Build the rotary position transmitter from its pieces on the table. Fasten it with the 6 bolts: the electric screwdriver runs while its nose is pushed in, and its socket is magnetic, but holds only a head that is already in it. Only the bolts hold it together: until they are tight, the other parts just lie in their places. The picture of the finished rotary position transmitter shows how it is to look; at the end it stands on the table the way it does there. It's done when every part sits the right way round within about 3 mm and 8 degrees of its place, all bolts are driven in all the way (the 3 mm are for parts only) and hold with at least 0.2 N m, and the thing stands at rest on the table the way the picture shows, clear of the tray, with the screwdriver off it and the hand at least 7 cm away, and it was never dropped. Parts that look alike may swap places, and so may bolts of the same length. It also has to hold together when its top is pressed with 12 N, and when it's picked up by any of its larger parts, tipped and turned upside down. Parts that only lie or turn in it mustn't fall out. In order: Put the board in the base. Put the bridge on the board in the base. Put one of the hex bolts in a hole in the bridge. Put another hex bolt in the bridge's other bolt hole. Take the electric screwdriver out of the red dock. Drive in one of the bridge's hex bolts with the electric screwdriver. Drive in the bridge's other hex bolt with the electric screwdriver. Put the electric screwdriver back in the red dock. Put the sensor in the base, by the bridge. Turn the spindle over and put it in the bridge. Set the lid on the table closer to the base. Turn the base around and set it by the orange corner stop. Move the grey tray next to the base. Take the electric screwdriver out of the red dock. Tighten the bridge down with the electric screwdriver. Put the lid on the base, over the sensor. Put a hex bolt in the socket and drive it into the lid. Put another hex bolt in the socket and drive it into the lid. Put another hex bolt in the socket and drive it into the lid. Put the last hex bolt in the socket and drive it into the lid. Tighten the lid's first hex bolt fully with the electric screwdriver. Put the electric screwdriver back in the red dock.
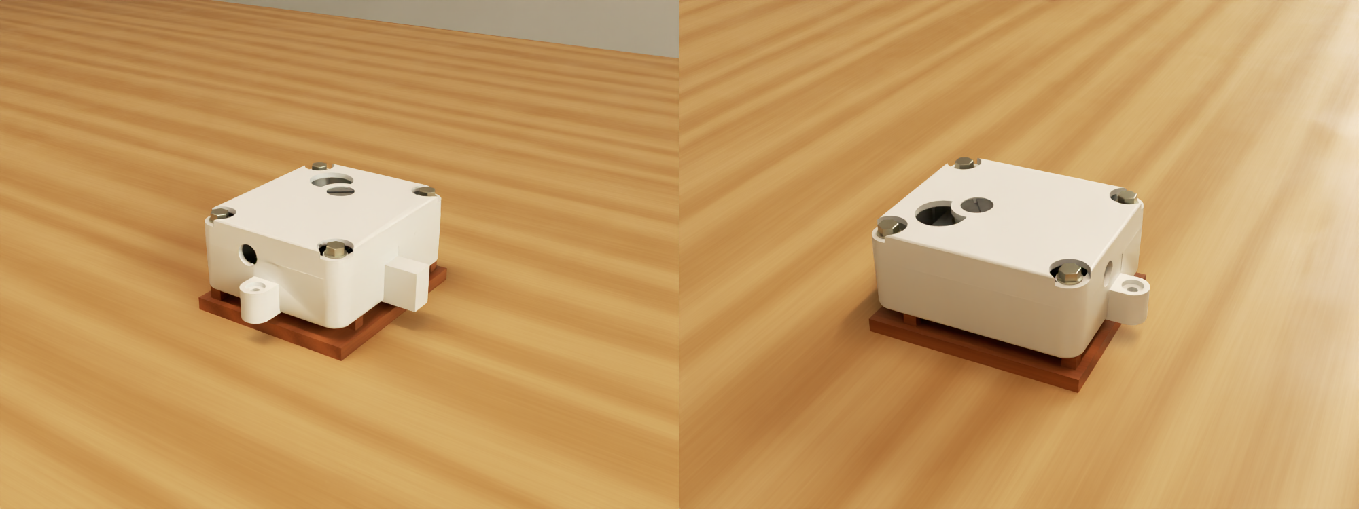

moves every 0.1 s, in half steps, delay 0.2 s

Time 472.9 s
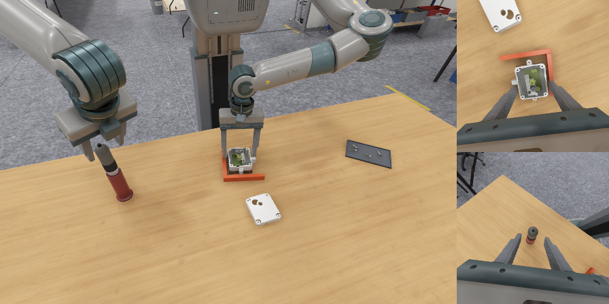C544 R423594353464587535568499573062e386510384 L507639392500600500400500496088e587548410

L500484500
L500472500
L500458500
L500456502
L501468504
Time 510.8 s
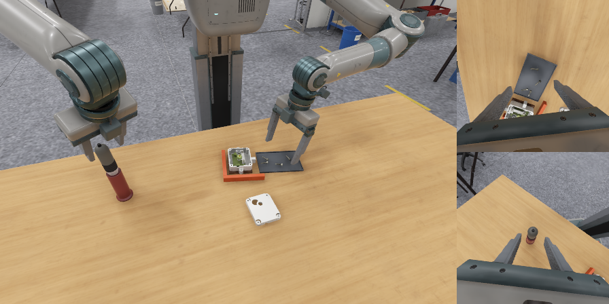C544 R423594353464587535568499573062e385511384 L541632390485599499559508419112e623555432

L503496503515426521500
L503498503517426521500
L503498503520428522500
L503498503523428521500e518522535
L503500503525430521500
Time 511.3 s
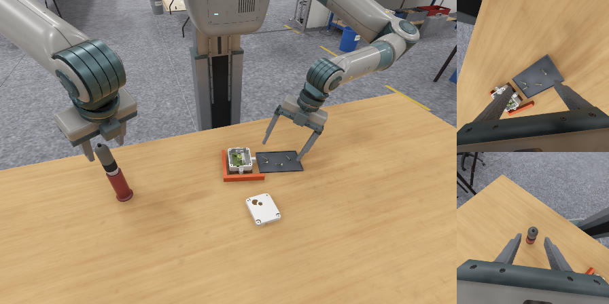C544 R423594353464587535568499573062e385511384 L541632390471596498589526463112e628561440

L505500503527430520500
L502500501527430520500
L503502503529430520500
L503502503532432521500
L503502503534434521500
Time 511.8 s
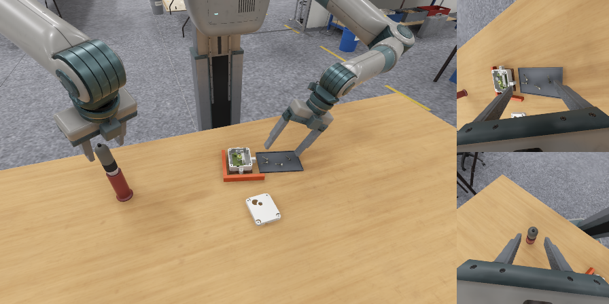C544 R423594353464587535568499573062e385511384 L541632390459591498591540512112e632566448

L502500501536434522500
L502500501538436522500
L500502502540436521500e506516525
L500500502542438521500
L500500502544438521500
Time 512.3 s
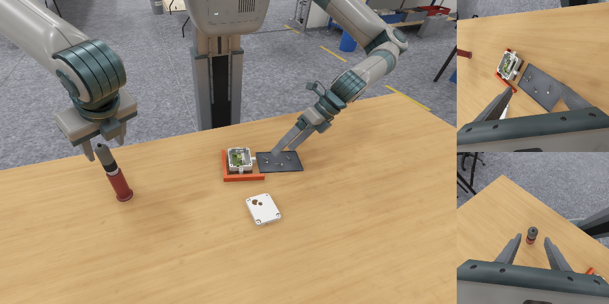C544 R423594353464587535568499573062e385511384 L542633390446584498561542567112e634571455

L502500501544440523500
L501502504546442522500
L502502501548444522500
L500504502550446521500
L500504502539458518500
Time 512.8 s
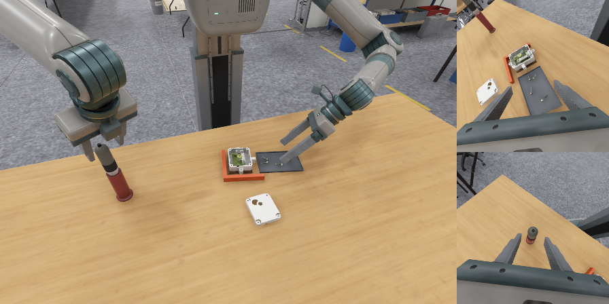C544 R423594353464587535568499573062e385510384 L542633390434575497518520596112e635575461

L500502502
hold
hold
hold
hold
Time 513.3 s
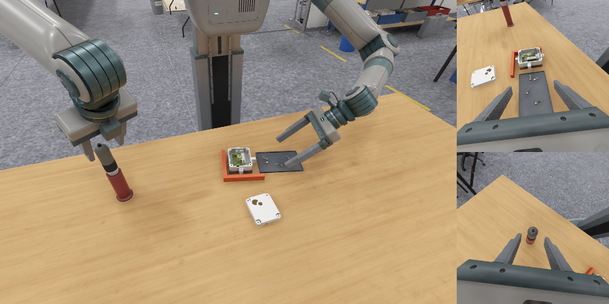C544 R423594353464587535568499573062e385510384 L542634390428569497495499600112e635578464

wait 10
R495510505
R488528511
R479548517
R474558522498500500500
R475556524
R475550524
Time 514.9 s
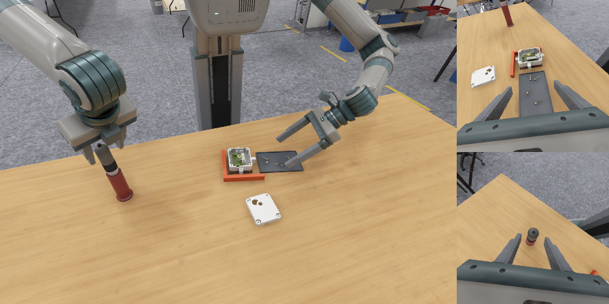C544 R420599355464587535568499573062e384512385 L542634390428569497495500600112e635578464

R480540519
R485534516
R492522510
hold
R499502504
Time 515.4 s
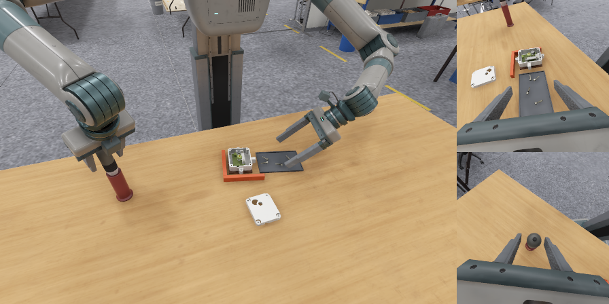C544 R416609359464587534568500573062e381517387 L542634390428570497495500600112e635578464

hold
R501498504500502500480
hold
hold
hold
R500496502500500500492
